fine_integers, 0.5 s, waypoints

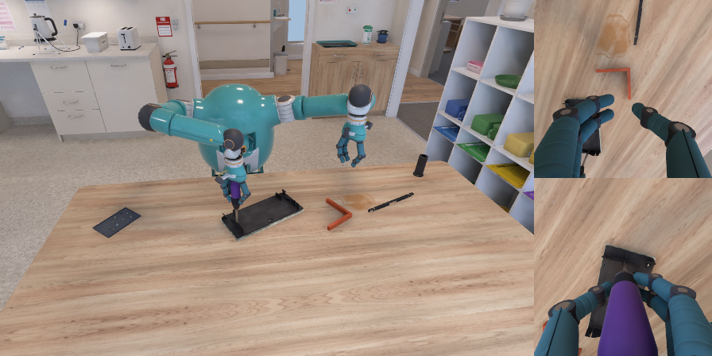R 533 -27 904, 0 0 -100, -71 -70 0, 24, tips 0 -20 143, 12 22 145, -12 20 145. L 520 379 1023, 0 0 -100, 91 41 0, 24, tips 0 21 145, 12 -20 147, -12 -20 147. Base. Camera 1442 -44 1586, -83 12 -55, 14 99 0
53346,-2721,90353,28990,-12103,-40,2376,0,-1996,14346,1151,2159,14530,-1152,2019,14503,52036,37896,102283,-17130,-26334,-35,2375,0,2095,14528,1152,-1997,14653,-1151,-1984,14667,0,0,0

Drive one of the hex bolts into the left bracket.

53325,-2819,89232,28971,-12093,-138,921,0,672,12991,1152,-240,13666,-1152,-91,13669,52161,37894,102246,-17129,-26327,-31,2403,0,2161,14537,1152,-2005,14648,-1151,-2062,14676,-1,-9,0
